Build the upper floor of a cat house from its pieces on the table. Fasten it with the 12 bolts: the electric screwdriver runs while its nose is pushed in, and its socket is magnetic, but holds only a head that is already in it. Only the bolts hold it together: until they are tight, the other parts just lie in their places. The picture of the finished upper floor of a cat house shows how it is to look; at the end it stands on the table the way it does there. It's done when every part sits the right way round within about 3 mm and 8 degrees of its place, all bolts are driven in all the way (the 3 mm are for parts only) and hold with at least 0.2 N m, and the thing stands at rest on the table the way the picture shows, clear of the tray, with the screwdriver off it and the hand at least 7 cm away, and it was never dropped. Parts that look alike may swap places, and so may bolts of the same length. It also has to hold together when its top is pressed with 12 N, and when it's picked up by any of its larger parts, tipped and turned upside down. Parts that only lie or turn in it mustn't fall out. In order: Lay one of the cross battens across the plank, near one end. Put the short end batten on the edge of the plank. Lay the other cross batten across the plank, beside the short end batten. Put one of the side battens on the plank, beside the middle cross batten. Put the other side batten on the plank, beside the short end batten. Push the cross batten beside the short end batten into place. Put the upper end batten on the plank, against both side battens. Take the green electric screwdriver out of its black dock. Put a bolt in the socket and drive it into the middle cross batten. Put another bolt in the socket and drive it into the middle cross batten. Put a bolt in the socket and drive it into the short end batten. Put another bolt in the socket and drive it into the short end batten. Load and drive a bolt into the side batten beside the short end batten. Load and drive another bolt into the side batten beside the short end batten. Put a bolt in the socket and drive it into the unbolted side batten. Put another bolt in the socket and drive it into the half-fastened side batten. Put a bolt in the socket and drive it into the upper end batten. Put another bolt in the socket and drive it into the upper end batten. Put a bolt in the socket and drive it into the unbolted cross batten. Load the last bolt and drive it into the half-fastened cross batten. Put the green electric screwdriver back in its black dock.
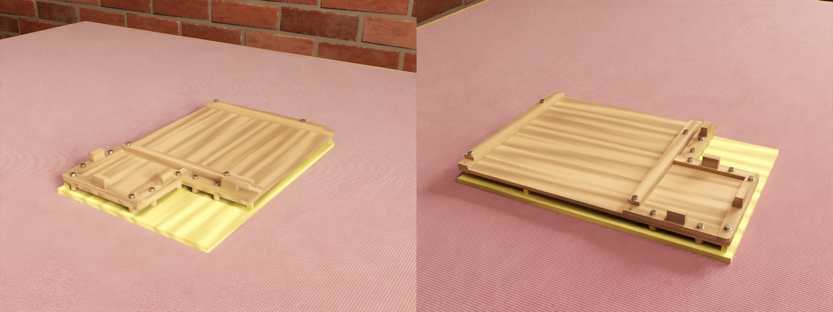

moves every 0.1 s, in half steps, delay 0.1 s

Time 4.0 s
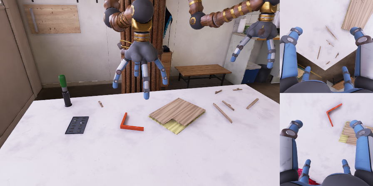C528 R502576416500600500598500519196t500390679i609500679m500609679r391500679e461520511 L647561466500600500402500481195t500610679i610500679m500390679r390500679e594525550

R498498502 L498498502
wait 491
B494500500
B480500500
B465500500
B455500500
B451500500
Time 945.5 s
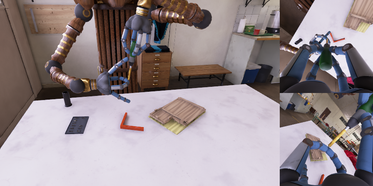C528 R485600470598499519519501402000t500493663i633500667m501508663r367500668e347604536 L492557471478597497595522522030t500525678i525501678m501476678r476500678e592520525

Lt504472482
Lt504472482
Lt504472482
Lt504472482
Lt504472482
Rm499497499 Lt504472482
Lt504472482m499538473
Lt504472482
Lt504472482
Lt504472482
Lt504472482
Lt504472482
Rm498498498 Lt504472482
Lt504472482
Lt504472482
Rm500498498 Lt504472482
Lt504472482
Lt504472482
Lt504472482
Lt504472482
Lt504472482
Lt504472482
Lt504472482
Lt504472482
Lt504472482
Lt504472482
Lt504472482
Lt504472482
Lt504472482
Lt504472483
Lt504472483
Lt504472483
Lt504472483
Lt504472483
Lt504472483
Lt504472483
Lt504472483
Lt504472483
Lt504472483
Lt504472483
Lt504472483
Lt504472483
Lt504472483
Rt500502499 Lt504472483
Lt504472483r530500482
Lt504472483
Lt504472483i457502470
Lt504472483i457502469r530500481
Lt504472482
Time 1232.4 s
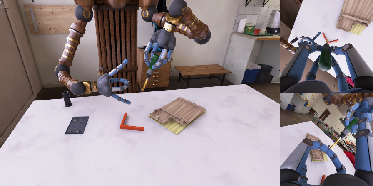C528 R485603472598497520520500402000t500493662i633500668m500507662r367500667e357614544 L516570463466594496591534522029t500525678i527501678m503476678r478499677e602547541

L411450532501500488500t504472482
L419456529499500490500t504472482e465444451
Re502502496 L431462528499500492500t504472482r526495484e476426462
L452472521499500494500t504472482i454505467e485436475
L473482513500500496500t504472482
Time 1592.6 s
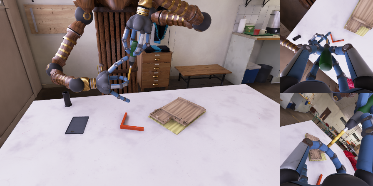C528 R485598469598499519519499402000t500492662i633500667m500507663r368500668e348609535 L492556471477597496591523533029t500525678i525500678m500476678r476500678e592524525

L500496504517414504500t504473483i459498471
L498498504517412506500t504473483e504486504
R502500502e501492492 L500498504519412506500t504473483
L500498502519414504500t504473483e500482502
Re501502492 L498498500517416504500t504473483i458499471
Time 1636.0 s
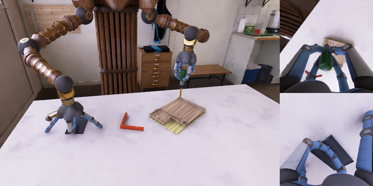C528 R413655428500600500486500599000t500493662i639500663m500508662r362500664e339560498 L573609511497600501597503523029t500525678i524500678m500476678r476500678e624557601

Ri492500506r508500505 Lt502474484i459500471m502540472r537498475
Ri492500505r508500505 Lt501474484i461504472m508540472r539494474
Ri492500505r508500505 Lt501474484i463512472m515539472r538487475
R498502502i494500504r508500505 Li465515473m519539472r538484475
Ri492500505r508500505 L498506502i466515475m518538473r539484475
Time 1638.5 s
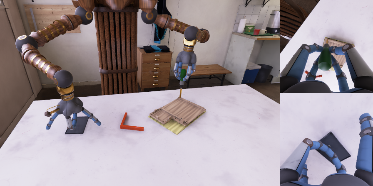C528 R413649428500600500486500599000t500494662i632500668m500507662r368500669e337556497 L573609510497600501597503523029t500525678i527499679m502476678r479501677e624557601

Lt503474484
Ri501500500 Lt503474484r530495480
Lt503473484
Lt503473484i456504470
Ri502500498 Lt503474484
Ri503500497 Lt503473483
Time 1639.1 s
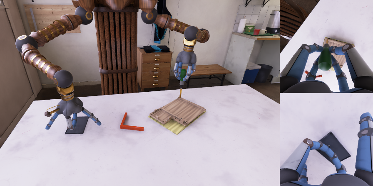C528 R413649428500600500486500599000t500494662i634500668m500508662r367500668e337556497 L573609510497600501597503523029t500525678i527499679m502476678r479501677e624557601

Ri502500498 Lt503473483
Ri498500501 Lt503473483
Lt503473483i456504469r530494480
Lt503473483m498539472
Lt503473483i456505469
Lt503473483
Lt503473483r529494480
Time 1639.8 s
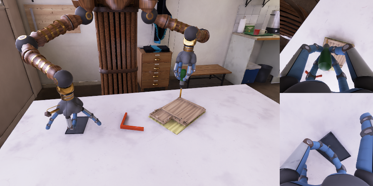C528 R413649428500600500486500599000t500494662i633500667m500508662r367500668e337556497 L573609510497600501597503523029t500525678i527499678m502476678r479501677e624557601

Lt504473483r529494481
Lt504473483
Lt504473483
Lt504473483r529493481
Lt504473483
Lt504473483
Lt504473483i456506469
Lt504473483r528493482
Lt504473483m497539472
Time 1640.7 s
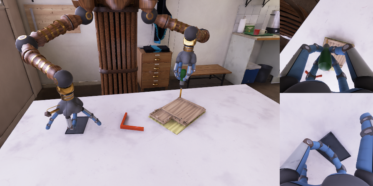C528 R413649428500600500486500599000t500494662i633500667m500508662r367500668e337556497 L573609510497600501597503523029t500525678i527499678m502476678r478500677e624557601

Lt504473483
Lt504473483
Lt504473483
Lt504473483
Lt504473483
Lt504473483
Lt504473483
Lt504473483r527493483
Lt504473483
Lt504473483r527492483
Lt504473483i455506469
Lt504473483
Lt504473483
Lt504473483
Lt504473483i455507468
Lt504473483
Lt504473483
R502494504 Lt504473483
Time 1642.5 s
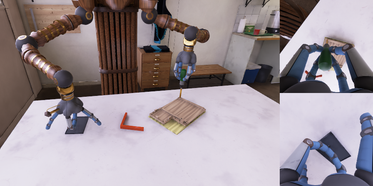C528 R413649428500600500486500599000t500494662i633500667m500507662r367500668e337556497 L573609510497600501597503523030t500525678i527500678m502476678r478500677e624557601

R509486507 L498504502t504473483e504488496
R519474512 L498502502t504473483e508476497
R530458521 L502500504498500504500t504473483e509476505
R539444526502504500500 L513498505497500510500t504473483e506484519
R545440529506512495500 L523498510498500516500t504473483
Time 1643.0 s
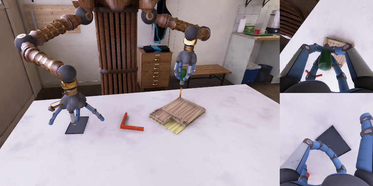C528 R417643431500600500486500599000t500494662i633500667m500508662r367500668e337554496 L573609510496600501597504523030t500525678i527500678m502476678r478500677e625552601

R548444531509520491500 L533500511496500523500t504473483
R544460532513532487500 L539506510493500527500t504473483
R541472528518544482500e503522506 L541510510493500531500t504473483
R535478526522554478500 L541512510493500531500t504473483
R535480524524558475500 L541512510493500529500t504473483
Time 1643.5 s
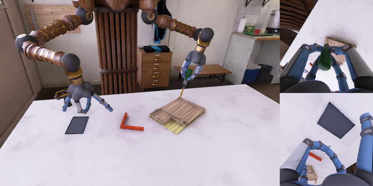C528 R431629440514599509516489598000t500494662i633500667m500508662r367500668e338554496 L583609513471596496593529522030t500525678i527500678m502476678r478499677e623558615

R537482524526560475500e495546527 L537514508495500527500t504473483
R539484524529558475500 L531512507496500523500t504473483i455505468m496540472r527494484
R539484526534556476500 L523504506496500517500t504473483
R537484526538554480500e500546522 L512490503497500510500t504473483
R537482524540552480500 L500470500t504473483r527495483e507486493
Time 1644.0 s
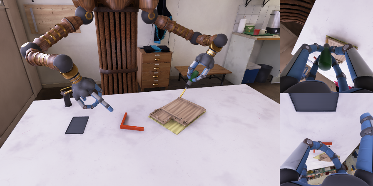C528 R444624447543588520560456567000t500494662i633500667m500508662r367500668e337567503 L591612514451587492585549520030t500525678i527501678m503476678r478499677e619566622

R535482524542550479500 L488454497t504473483
R533484525540548482500 L477444494t504473483
R533488527542544483500 L467438489t504473483
R535486526546542483500e507546527 L452428481t504473483i455504468e516466464
R537486524550542483500 L435426473502500500500t504473483
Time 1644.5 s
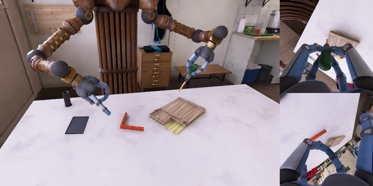C528 R454619453565571526570430517000t500494662i633500667m500508662r367500668e337580511 L587600512451587492585549520030t500525678i527501678m502476678r478499677e622561620

R537488524554540482500 L422432470502500498500t504473483r527496483
R539488524556536482500e519548530 L414440467502500496500t504473483m495540472e513462434
R541484526557534484500 L414454469504502496500t504473483
R539484528559532484500 L414462471504502496500t504473483e504466425
R539486528561528483500 L414464467502500496500t504473483
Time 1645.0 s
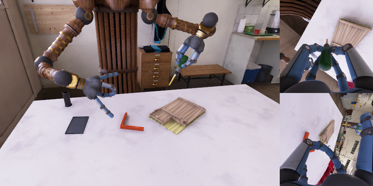C528 R466614460584545528554430453000t500494662i633500667m500507662r367500668e340593520 L567583503455589495587545521030t500525678i526501678m502476678r478499678e626550604

R539484528561524483500e526548535 L412464463501500494500t504472483e496460408
R539484528563520483500 L407466462503502494500t504472483i456503468
R539484526564518481500e530546535 L403464460501502492500t504473483r528496483e483456395
R539484526562516481500 L403464462501500492500t504472483
R533484527555514484500 L406466468501500494500t504472483e472456402
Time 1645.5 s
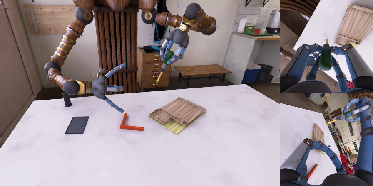C528 R479609467596511525528473408000t500494662i633500667m500507662r367500668e347606531 L539573491463593498590537521030t500525678i526500678m501476678r477499678e624538578

R525482524541510488500 L412468469499500494500t504472482
R518482516527506491500 L414468467499500492500t504472482
R509484509515504494500 L414468463499500492500t504472482e454454406
R505486506506502497500 L411466459499498494500t504472482m497539472r528497482
R500488504 L409462461497498492500t504472482e440452412
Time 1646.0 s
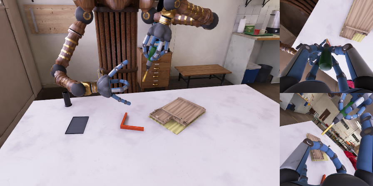C528 R485604471598496519519500402000t500494662i633500667m500507662r367500668e352613540 L515565481470595499593530522030t500525678i526500678m501476678r477499678e614525551

L414462465497500492500t504472482
L424466470497500494500t504472482e440460432
Rt500501499 L439474476498500496500t504472482
L458482486498500498500t504472482
L477486492498498498500t504472482
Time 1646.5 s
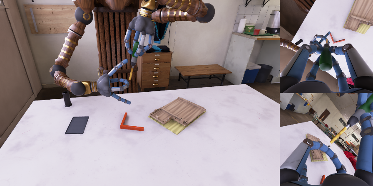C528 R485603471598496519519500402000t500494662i633500667m500507662r367500668e351613540 L494557472476597498595524522030t500525678i526500678m501476678r477499678e597513530

R502496502 L492492499t504472482
R500498502 L498496502498500502500t504472482
Lt504472482
Lt504472482
Lt504472482
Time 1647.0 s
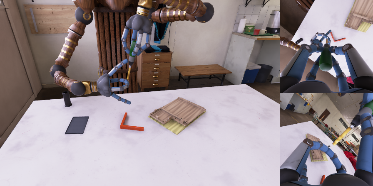C528 R485603471598496519519500402000t500494662i633500667m500507662r367500668e351613540 L492556471476597497595524522030t500525678i526500678m501476678r477499678e594512528

Lt504472482
Lt504472482r528498482
Lt504472482
Lt504472482i456503468
Lt504472482
Lt504472482
Lt504472482i457503469r529497482
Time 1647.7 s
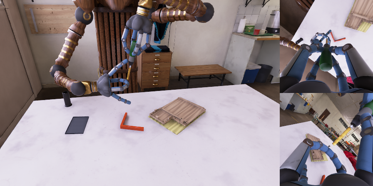C528 R485603471598496519519500402000t500494662i633500667m500507662r367500668e351613540 L492556471476597497595524522030t500525678i525500678m500476678r477500678e594512528

Lt504472482
Lt504472482
Lt504472482
Lt504472482
Rm499499500 Lt504472482
Lt504472482
Lt504472482
Lt504472482
Lt504472482m499539473
Rm500499499 Lt504472482
Lt504472482
Lt504472482
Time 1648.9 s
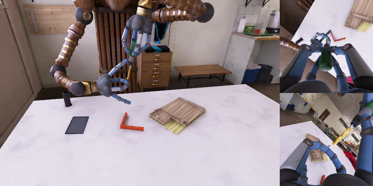C528 R485603471598496519519500402000t500494662i633500667m500507662r367500668e351613540 L492556471476597497595524522030t500525678i525500678m500476678r477500678e594512528

Lt504472482i457504469
Lt504472482
Lt504472482
Lt504472482
Lt504472482
Lt504472482
Lt504472482
Lt504472482
Lt504472482
Lt504472482
Lt504472482m499539473
Lt504472482
Rm501499499 Lt504472482
Lt504472482
Lt504472482
Lt504472482
Lt504472482
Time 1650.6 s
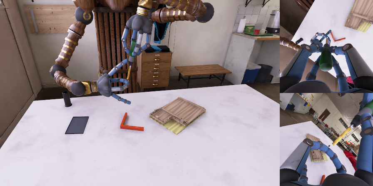C528 R485603471598496519519500402000t500494662i633500667m500507662r367500668e351613540 L492556471476597497595524522030t500525678i525500678m500476678r477500678e594512528

Rm500499500 Lt504472482
Lt504472482
Lt504472482m500539473
Lt504472482
Lt504472482
Lt504472482
Lt504472482
Lt504472482i457504470
Lt504472482
Lt504472482
Lt504472482
Lt504472482
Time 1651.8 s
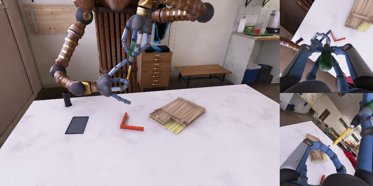C528 R485603471598496519519500402000t500494662i633500667m500507662r367500668e351613540 L492556471476597497595524522030t500525678i526500678m501476678r477500678e594512528

Lt504472482
Lt504472482
Lt504472482
Lt504472482r529498482
Lt504472482
Lt504472482
Lt504472482i457503470
R498496500500500502500 Lt504472482
R496492498 Lt504472482
R496490496498500504500 Lt504472482
R496488496498500504500 Lt504472482
R498490498 Lt504472482
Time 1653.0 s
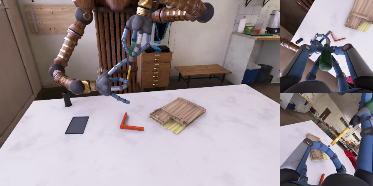C528 R484602470598498519519500402000t500494662i633500667m500507662r367500668e350612538 L492556471476597497595524522030t500525678i526500678m501476678r477500678e594512528

R498492502 Lt504472482
R500492504 Lt504472482
Lt504472482
R500494502 Lt504472482
R500494502 L500496502500498500500t504472482m499538473
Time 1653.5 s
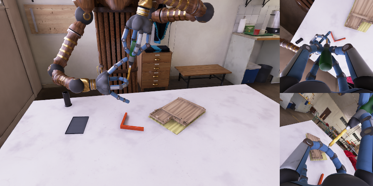C528 R484600470598499519519500402000t500494662i633500667m500507662r367500668e349611537 L492556471476597497595524522030t500525678i526500678m501476678r477500678e594512528

R500494502e497492490 L502496502506474499500t504472482e500488502
R500494504 L500498502512446501500t504472482r529499482
R502496504 L500498504515426504500t504472482e503480506
R502498502 L500498504517414504500t504472482
R502496502 L503496506519410504500t504472482e501472508
